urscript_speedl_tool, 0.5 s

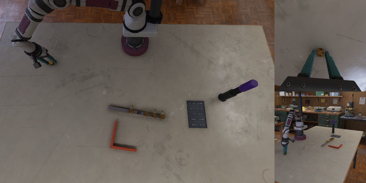R -503 765 424, -3 99 13, -97 0 -23, 34. Camera 781, 1 95 30, 100 -1 0

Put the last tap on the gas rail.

speedl(in_tool([0.000, 0.000, 0.000, 0.00, 0.00, 0.00]), a=5)
rq_move(254)
